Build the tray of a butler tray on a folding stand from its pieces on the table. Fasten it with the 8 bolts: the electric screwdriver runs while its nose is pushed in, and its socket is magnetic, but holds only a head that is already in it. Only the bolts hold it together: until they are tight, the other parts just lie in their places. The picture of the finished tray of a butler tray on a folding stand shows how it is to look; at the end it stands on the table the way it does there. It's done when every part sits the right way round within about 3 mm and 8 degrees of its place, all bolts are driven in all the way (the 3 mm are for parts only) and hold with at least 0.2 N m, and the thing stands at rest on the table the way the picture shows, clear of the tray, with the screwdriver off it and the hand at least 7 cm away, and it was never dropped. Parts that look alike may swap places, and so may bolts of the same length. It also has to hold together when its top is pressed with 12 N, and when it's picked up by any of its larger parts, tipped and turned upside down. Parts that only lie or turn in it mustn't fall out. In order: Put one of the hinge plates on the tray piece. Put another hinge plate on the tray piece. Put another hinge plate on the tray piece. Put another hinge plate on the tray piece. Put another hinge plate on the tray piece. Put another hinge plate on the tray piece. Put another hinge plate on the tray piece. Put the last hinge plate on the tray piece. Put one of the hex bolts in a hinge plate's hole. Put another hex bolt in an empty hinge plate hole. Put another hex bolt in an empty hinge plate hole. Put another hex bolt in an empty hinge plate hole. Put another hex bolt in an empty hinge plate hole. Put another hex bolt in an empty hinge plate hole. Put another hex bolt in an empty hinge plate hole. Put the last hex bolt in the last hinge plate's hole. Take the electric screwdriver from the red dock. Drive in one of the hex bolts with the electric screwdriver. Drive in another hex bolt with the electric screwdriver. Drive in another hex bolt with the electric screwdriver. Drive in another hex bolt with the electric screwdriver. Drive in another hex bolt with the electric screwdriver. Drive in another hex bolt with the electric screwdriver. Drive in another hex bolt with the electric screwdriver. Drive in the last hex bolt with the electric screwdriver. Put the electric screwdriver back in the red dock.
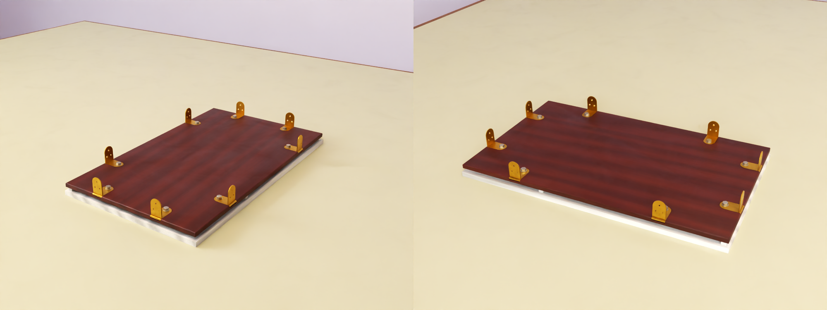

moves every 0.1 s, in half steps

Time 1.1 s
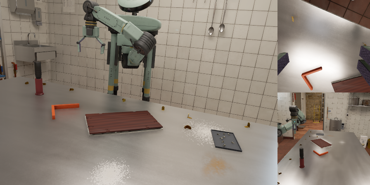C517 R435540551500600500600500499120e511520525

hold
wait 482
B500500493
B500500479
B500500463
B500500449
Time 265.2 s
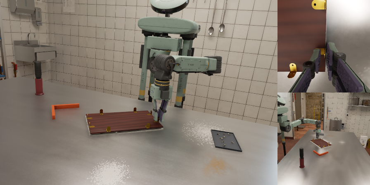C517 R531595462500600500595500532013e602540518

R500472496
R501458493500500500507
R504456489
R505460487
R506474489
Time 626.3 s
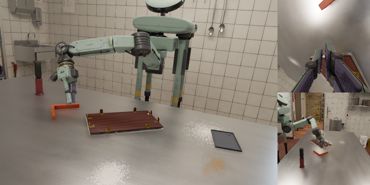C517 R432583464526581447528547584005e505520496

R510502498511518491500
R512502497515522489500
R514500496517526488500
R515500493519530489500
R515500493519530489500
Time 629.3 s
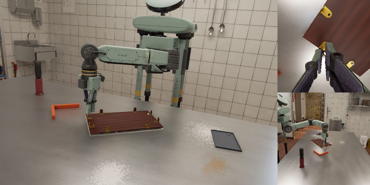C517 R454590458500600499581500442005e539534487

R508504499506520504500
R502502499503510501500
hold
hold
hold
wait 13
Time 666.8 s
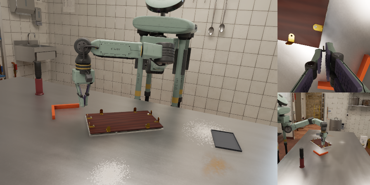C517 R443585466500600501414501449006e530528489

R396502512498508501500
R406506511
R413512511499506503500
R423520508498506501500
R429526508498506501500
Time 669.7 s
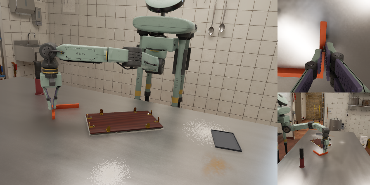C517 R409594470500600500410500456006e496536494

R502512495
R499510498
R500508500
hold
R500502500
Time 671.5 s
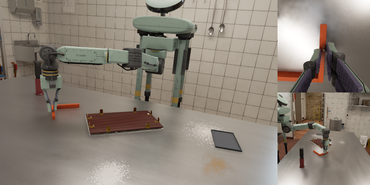C517 R409595469500600500410500456010e496536494

R501488497483500492500
R501492497475500487500
R499494498472500486496
R501498497475500489500
R500498500481500491500
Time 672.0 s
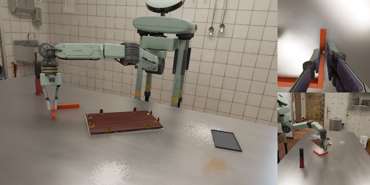C517 R410593469510597479410500456012e493531497

R500500500485500491500
R500500500480500489500
R502500499472500486500
R499500503467500484500
R497502503467500484500
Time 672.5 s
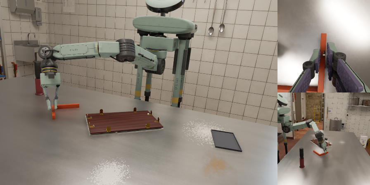C517 R409594469521588457410500456012e487528501

R496502502467500484500
R498502501471500484500
R499502503480500489500
R499502503483500492500
R500504504481500491500
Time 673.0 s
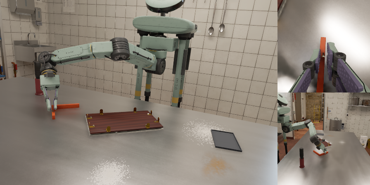C517 R409594469530574439410500456012e480528506

R499504507477500488500
R499506507472500486500
R497506508467500484500
R494506507466500482500
R494504507466500482500
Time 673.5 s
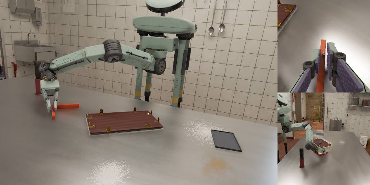C517 R408595471538550422410500456012e470532513

R496504506464500483500
R496506506466500482500
R496504506469500485500
R497504503477502488500
R499502503
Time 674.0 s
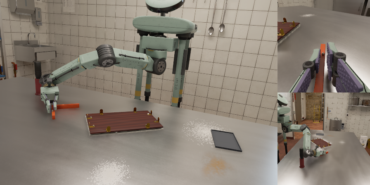C517 R407597473542523412410500457012e461539521

R498500501497500499500
hold
R500500500
hold
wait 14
R503500497500498500500
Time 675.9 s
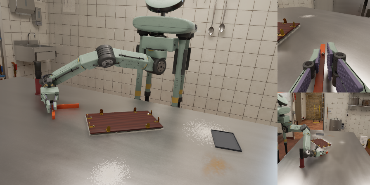C517 R407597473543523412410500456012e461540521

R503502492500496500500
R504502489
R503504492500498500500
hold
hold
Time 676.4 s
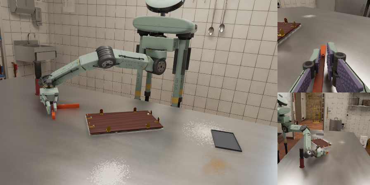C517 R408597471545523413411500454012e461541521

R500500500500500500503
hold
R499500498500500500497
R497502499
hold
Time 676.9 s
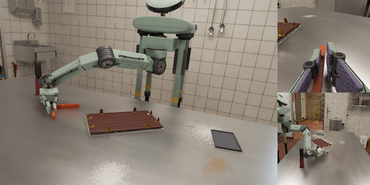C517 R408597470545523413411500454008e461541521

hold
R501502502500500500491
hold
hold
hold
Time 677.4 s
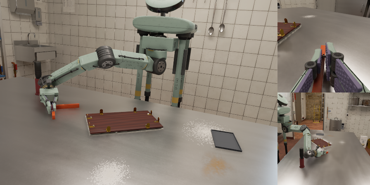C517 R408597471545522413411500454006e461541521

hold
hold
hold
hold
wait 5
R499494498
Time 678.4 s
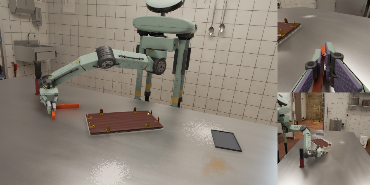C517 R408597471545522413411500454006e461541521

R499478498
R506464499503500503500
R515462500508498507500
R526466499515496515500
R536468497522496521500
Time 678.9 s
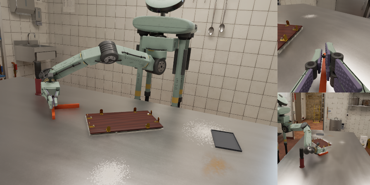C517 R411590471544530415412498453006e466533517

R543470498526496523500
R550474499528494525500
R551482501528492525500
R554488502528492525500
R555494501530492524500
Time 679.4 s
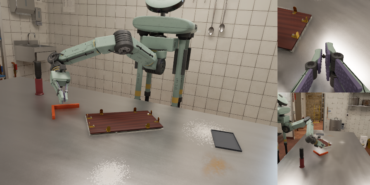C517 R424584471537559428415490448005e486518506

R557498501530492524500
R555502501530490524500e595496458
R555502501530490524500e600516453
R560504502532490523500
R563504503531490521500
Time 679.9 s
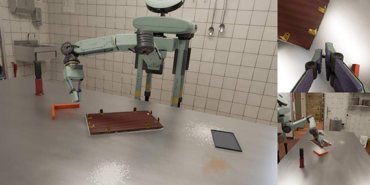C517 R439584471526582450422487439005e511517496

R559506504531490521500
R555508501531490521500
R551510501532490518500
R554512502532488518500
R555516501532488518500e586540488
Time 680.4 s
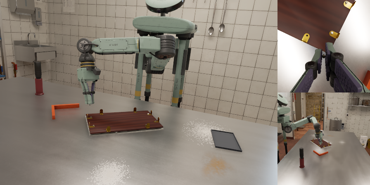C517 R453586472513597477430492429005e536521491

R553518500532488518500
R546520499529490516500
R537518499523492512500
R522512499517496508500
R509506500
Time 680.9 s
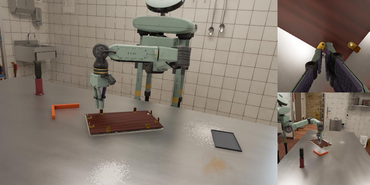C517 R464590472501600501436501423005e552531490

hold
hold
hold
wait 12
R502500499
R509506491498500501500
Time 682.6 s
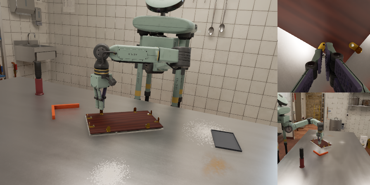C517 R464590472501600501436501423005e553531490

R519512485
R515518489498498501500
R505524498
R500522500
R500514500
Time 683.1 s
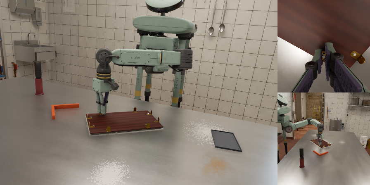C517 R467595470500600500437500422005e555533490

R500508500
hold
R499502498
hold
R500500500
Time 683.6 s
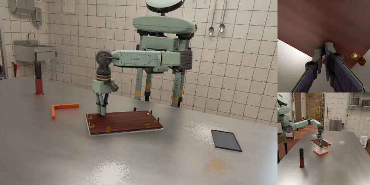C517 R467596470500600500437500422005e555533490

hold
hold
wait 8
R500500500502502499500
R500500500504502500500
R500500500506500499500
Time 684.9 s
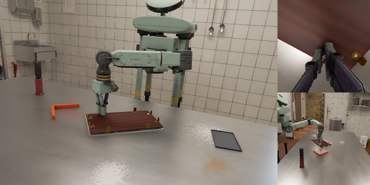C517 R467596470500600502436502423005e555534490

R500502500504500498500
hold
hold
hold
R500502500
hold
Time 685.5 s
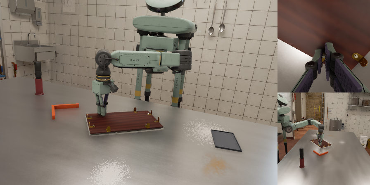C517 R467596470501600503436503423005e554534490

R501502502
hold
R502502499
hold
R501502497
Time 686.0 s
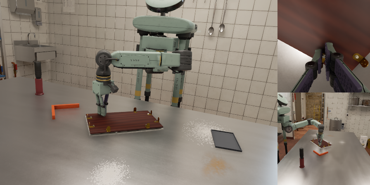C517 R467597470501600503436503423005e555534490

hold
hold
hold
hold
hold
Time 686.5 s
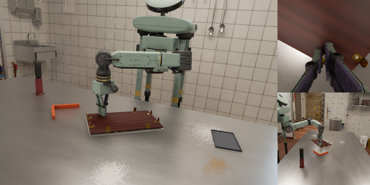C517 R467597470501600503436503423005e555534490

hold
hold
hold
hold
hold
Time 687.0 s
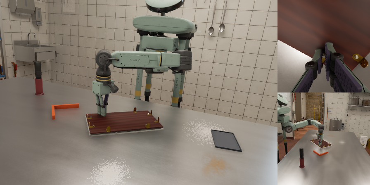C517 R467597470501600503436503423005e555534490

hold
hold
hold
hold
R500500500
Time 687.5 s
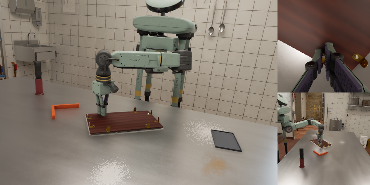C517 R467597470501600503436503423005e555534490

hold
R498500501501500502500
hold
R498500501
hold
R499502503
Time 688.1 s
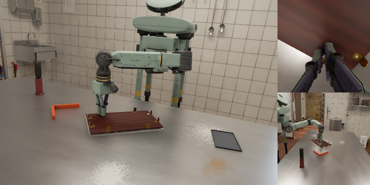C517 R467597470500600503436503423005e555535490

hold
hold
R500502500502500499500
hold
hold
